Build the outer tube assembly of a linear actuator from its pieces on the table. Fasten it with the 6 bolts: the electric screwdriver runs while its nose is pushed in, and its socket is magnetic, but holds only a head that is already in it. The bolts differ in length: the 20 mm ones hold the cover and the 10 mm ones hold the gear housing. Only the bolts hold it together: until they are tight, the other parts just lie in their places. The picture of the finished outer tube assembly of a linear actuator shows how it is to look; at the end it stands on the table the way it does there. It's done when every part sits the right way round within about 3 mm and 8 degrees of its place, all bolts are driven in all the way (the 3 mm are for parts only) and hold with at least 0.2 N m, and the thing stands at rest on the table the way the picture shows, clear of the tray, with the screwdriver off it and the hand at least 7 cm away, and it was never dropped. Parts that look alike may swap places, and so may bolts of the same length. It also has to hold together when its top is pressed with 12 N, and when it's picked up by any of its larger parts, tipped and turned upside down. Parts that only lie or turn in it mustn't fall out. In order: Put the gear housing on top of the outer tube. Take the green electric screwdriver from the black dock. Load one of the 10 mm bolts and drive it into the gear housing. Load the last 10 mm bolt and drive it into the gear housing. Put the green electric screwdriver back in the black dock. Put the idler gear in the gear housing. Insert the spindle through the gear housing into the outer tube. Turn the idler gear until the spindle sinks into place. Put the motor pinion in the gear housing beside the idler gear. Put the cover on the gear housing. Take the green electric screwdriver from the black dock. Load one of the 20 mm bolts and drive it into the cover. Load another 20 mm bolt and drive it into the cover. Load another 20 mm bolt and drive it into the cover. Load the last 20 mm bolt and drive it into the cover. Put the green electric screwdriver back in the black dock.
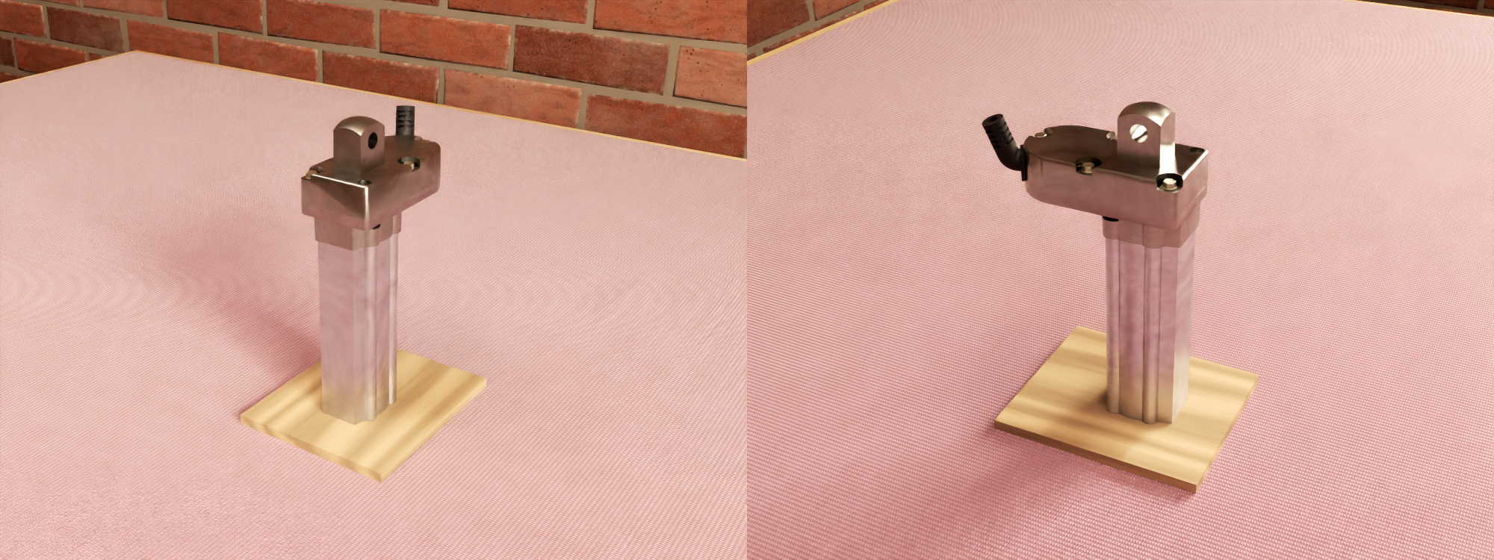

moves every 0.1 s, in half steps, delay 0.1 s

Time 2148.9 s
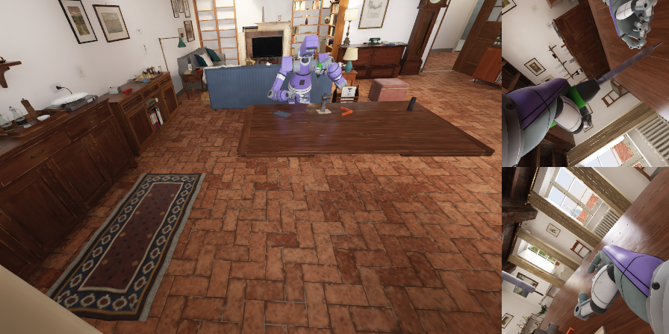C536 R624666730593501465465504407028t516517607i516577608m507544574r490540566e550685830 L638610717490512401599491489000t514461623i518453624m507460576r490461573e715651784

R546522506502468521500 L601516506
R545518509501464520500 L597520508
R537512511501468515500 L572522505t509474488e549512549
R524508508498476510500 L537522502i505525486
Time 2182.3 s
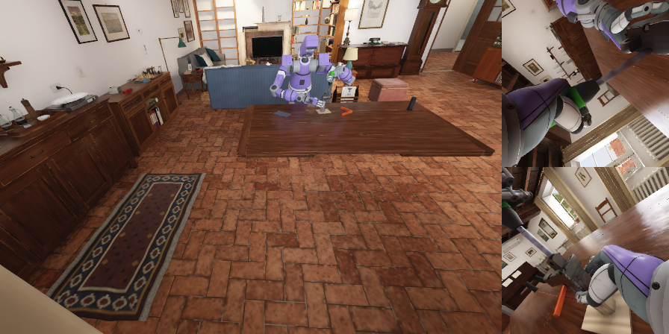C536 R662681738596525512512500401030t515524624i521569625m505569625r487569622e553665802 L667629720490513401599491489000t514460623i518453624m507460576r490461573e743652808

hold
hold
L500508500
Li505525486
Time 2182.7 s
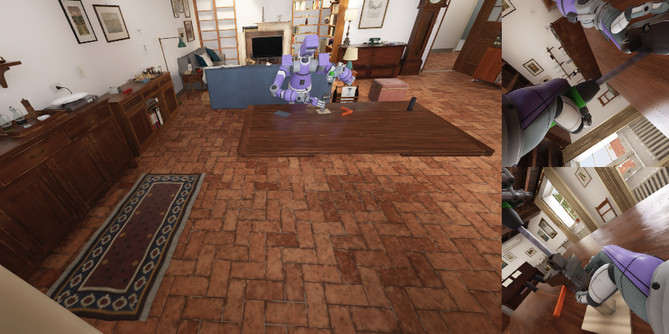C536 R662681738596525512512500401030t515524624i521569625m504569625r487569622e553665802 L667629720490513401599490489000t514461623i518453624m507460576r490461573e743652808

L499508498
hold
hold
L500508500
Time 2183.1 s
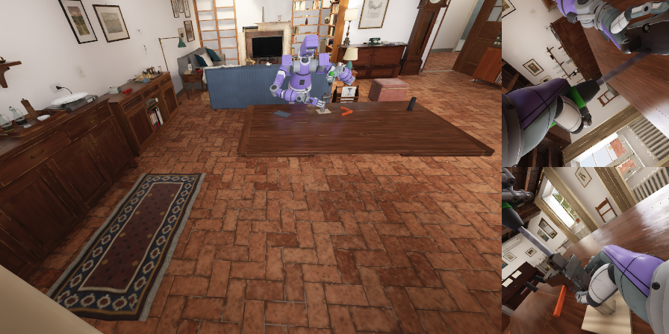C536 R662681738596525512512500401030t515524624i521569625m504569625r487569622e553665802 L667629720490513401599490489000t514461623i518453624m507460576r490461573e743652808

hold
hold
L499510498
hold
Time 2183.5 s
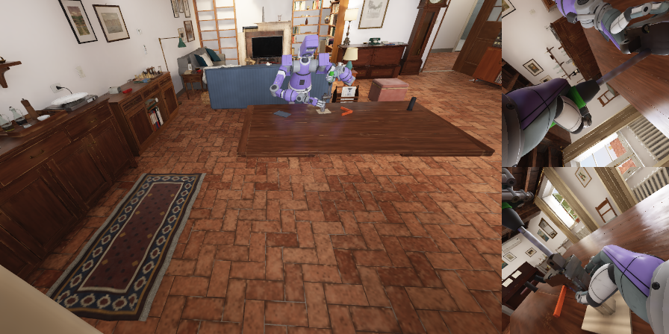C536 R662681738596525512512500401030t515524624i521569625m504569625r487569622e553665802 L667629720490513401599490489000t514461623i518453624m507460576r490461573e743652809

hold
hold
hold
hold
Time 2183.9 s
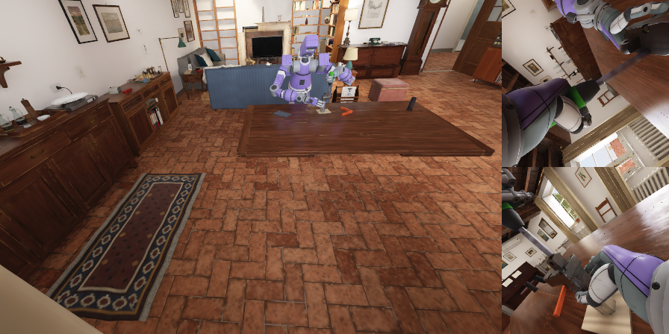C536 R662681738596525512512500401030t515524624i521569625m504569625r487569622e553665802 L667629720490513401599490489000t514461623i518453624m507460576r490461573e743652809

hold
hold
hold
L500510500
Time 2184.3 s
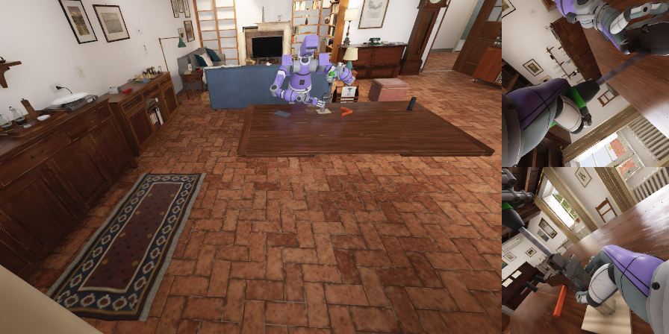C536 R662681738596525512512500401030t515524624i521569625m504569625r487569622e553665802 L667629720490513401599490489000t514461623i518453624m507460576r490461573e743652809

hold
hold
hold
hold
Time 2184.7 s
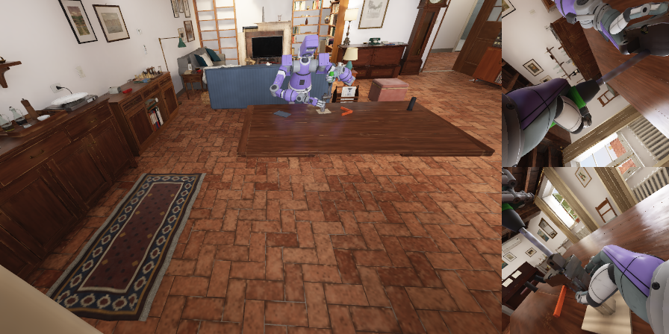C536 R662681738596525512512500401030t515524624i521569625m504569625r487569622e553665802 L667630720490513401599490489000t514461623i518453624m507460576r490461573e743652809

hold
hold
hold
L499510498
